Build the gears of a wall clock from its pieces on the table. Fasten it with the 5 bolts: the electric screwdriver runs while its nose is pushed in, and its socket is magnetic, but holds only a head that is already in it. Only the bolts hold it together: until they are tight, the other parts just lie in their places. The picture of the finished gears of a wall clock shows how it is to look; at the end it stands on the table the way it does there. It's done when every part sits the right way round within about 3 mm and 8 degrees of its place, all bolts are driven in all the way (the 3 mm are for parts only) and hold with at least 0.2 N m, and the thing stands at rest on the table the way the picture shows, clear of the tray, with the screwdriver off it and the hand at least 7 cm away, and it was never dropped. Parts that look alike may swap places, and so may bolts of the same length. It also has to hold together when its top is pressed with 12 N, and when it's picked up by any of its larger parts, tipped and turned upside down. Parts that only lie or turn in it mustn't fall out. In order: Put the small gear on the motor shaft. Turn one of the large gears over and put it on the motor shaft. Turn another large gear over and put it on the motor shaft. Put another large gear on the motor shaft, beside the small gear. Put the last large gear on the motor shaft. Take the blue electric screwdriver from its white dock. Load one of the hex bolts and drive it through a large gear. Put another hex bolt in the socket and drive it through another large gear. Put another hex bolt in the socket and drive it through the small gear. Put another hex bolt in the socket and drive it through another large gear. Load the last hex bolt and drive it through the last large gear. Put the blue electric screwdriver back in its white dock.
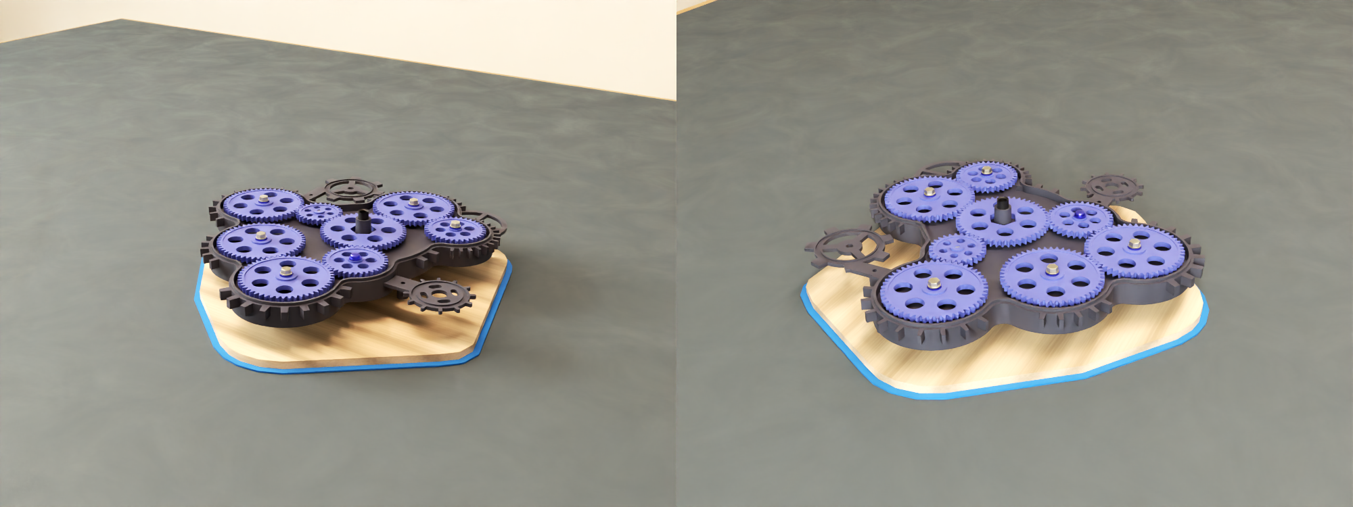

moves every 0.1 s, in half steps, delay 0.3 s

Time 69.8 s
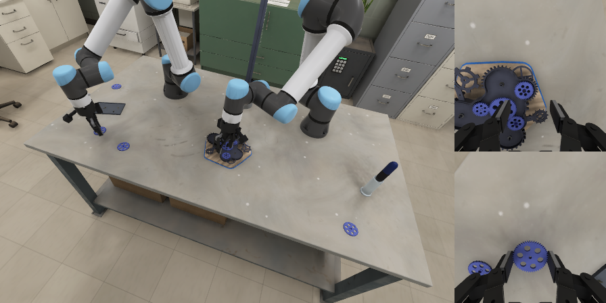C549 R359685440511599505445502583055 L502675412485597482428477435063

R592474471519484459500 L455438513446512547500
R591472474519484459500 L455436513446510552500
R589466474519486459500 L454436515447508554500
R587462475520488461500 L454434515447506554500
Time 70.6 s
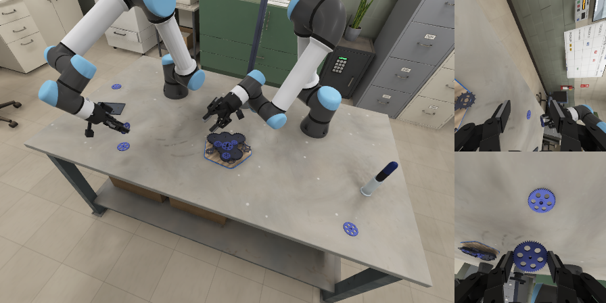C549 R397670428556575536431517571055 L483647418429529435466406495063

R586456472527494467500 L471492484490500511500
R584456472528494468500 L481498486496500506500
R584458472528494468500 L490500491
R586458472529496470500
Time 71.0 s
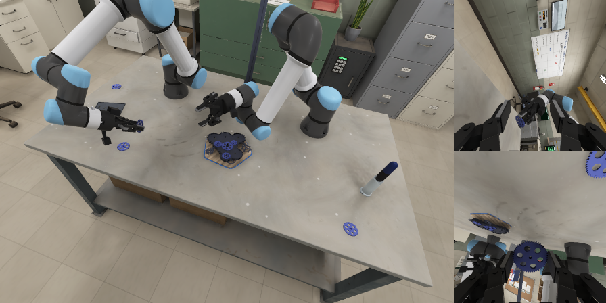C549 R414662423567555550431522569055 L476640417425504434485402511063

R585458474529498472500
R585458474530498474500
R578464479528498479500
R571470489523498483500
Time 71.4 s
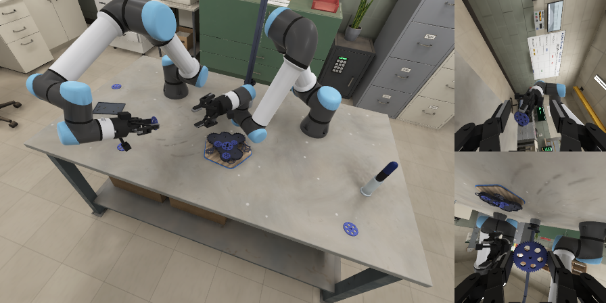C549 R432652417573530561432522570055 L473640415425501433488402513063

R559478501518500486500
R545488509
R532496512506502498500
R518498512
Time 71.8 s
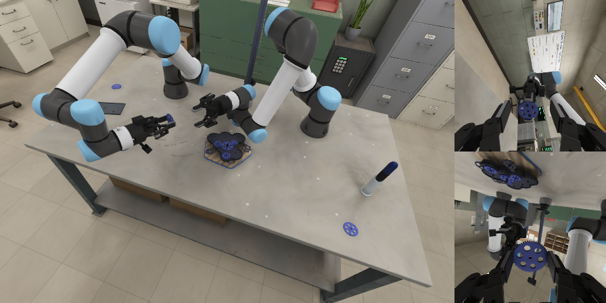C549 R451643413574505567433518572055 L473640415425501433488402513063

R507500506502500499500
R503500501
hold
hold
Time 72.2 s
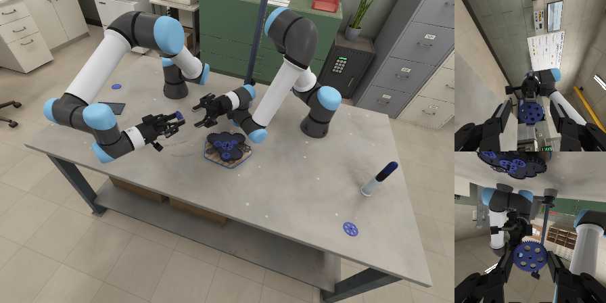C549 R457642416575501566434517574055 L473640415425500433488402513063

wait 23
L494500502
L487502506
L478504510
L469504514
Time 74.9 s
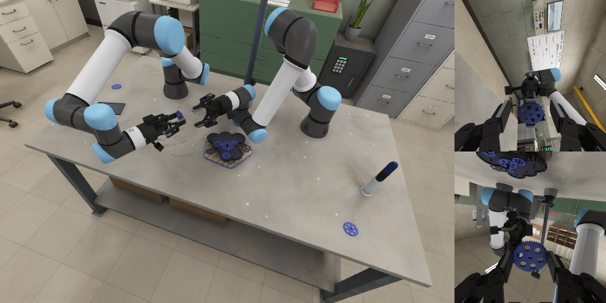C549 R457642416575500567434517573055 L473640415425500434488402513063

L463506516
L464506513
L467504510
L475502502
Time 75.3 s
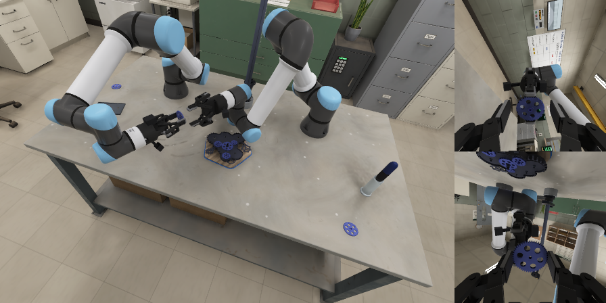C549 R457642416574500567434517573055 L467641418425501434488402513063

L483500496
L489500494
L493502494
hold
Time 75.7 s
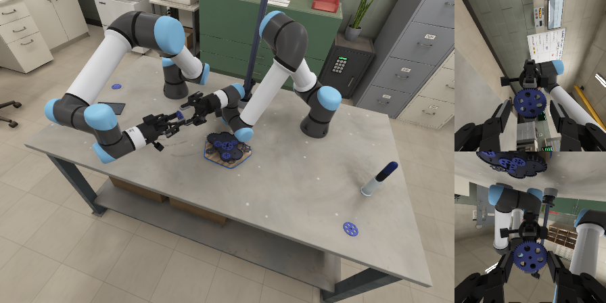C549 R457642416574500567434517573055 L461642419425500433488402513063

L499500498
L499500498502500499494
hold
hold
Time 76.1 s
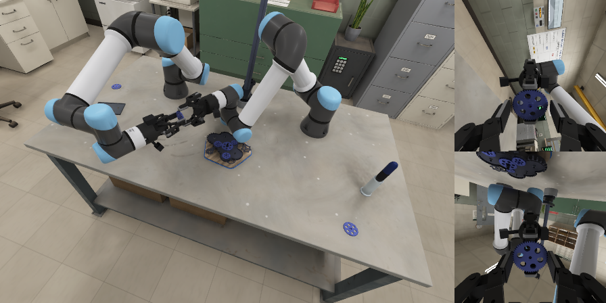C549 R457642416575500567434517573055 L460642418425500434488402513063

hold
L500500500498500501496
hold
hold
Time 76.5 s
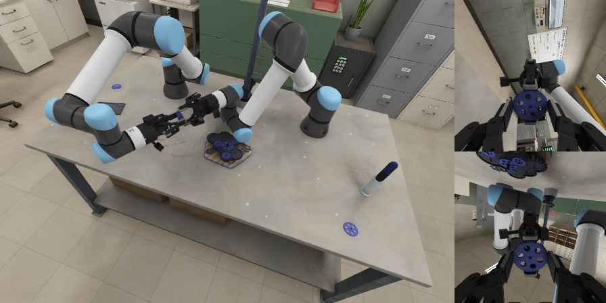C549 R457642416575500567434517573055 L459642418425501433488401512057

R500500500500500500500
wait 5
R501500502500500500514
R501500502500500500511
hold
hold
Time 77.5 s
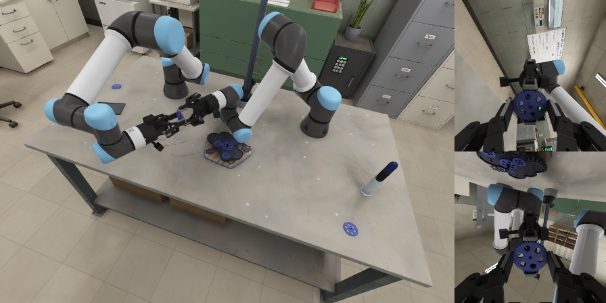C549 R457642416575500567434517573055 L459642418425501433488402513055

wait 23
R499500498 L501500502
R493500494 L504500505
R487500490 L508498508
R477500482 L515500509500500496500
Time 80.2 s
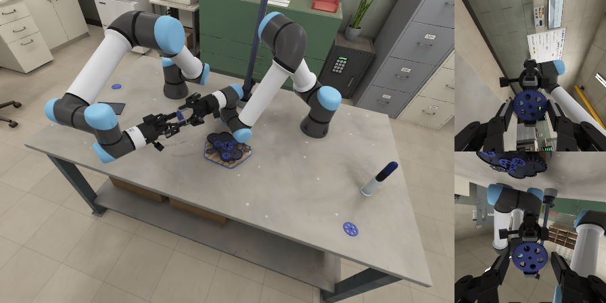C549 R457642416574500567434517573066 L459642418425501433488402513055

R467500473500500500494 L520504511499500494493
R456504480496504502500 L524508509497500488500
R450508495493506503500 L526512504494500481500
R446514521489510505500 L524514494491500474500
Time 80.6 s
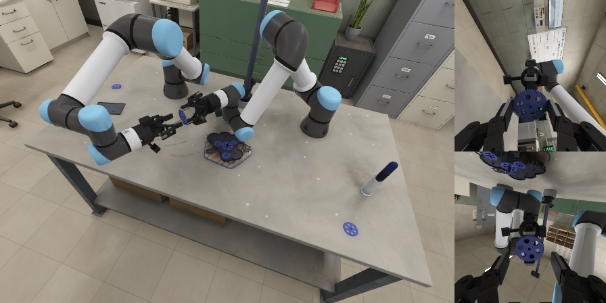C549 R452642412575501567434517573061 L463642420425502434486402513055

R444520546486514508500 L522518486490500467500
R446520561483516512500 L521520482492500466500
R445522570480516515500 L523520482492502466500
R445522574479516518500 L523520483491502465500
